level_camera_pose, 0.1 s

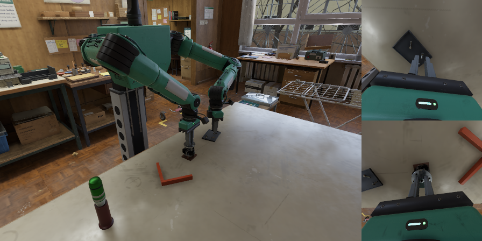R 33 517 808, 0 100 -1, -59 -1 -81, 14. L 177 540 972, 0 100 0, 19 0 -98, 16. Base. Camera 602, -1 45 89, 100 2 0
R508629452500600499441499419014 L544635493500600500519500402016 B500500500

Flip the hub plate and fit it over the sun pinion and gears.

R508630452501600499441499419000
